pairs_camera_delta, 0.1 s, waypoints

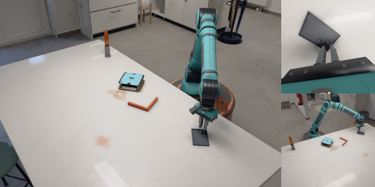R 312 166 1339, 0 82 57, -68 -42 60, 15. Base. Camera 1691, 0 -82 -57

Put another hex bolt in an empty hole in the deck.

position x=+1 y=+5 z=+2 rotation rx=-0.1 ry=+0.3 rz=-0.1 | base forward=+0 left=-1 turn_left=+0.0
